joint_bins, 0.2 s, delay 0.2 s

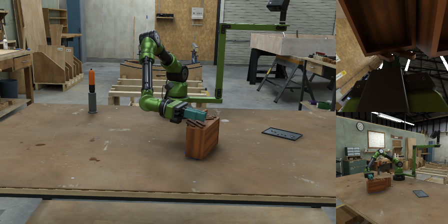R joints 31 52 23 92 59 79 17, 540 82 150, 40 91 -10, -92 40 0, 6. Camera 1688 -30 473, -97 -1 -26, -1 100 3

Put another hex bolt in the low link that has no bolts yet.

128 129 128 128 128 128 128 0
